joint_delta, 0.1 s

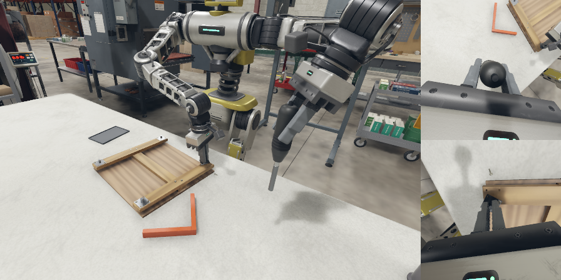R joints 66 -13 -100 66 79 -77 -12, 330 143 51, -15 3 -99, 99 5 -15, 6. L joints 101 76 -95 82 111 -80 -50, 475 426 305, 24 -35 -91, -82 -57 1, 36. Torso joints 454. Base. Camera 857 522 481, -73 -49 -48, -58 82 4

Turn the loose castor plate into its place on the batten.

R496496506489503495532494 L501501501501500499501489 B500500500
